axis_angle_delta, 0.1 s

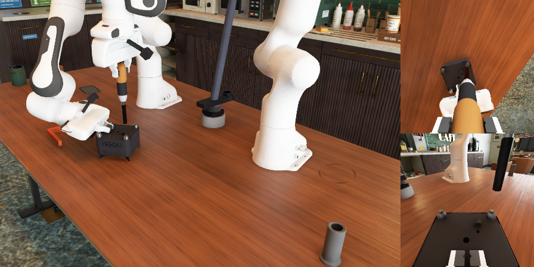R 450 -55 854, -59 77 -25, 79 61 0, 5. L 436 40 1071, 1 -3 -100, 92 39 0, 34. Camera 975 980 1368, -61 -66 -43, -74 67 1

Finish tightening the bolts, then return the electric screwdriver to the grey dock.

right position: -0.1 -0.1 -0.5; rotation: -0.97 -0.23 -0.07 0.5; gripper: 0.8
left position: 0.0 -0.1 -0.9; gripper: 2.8
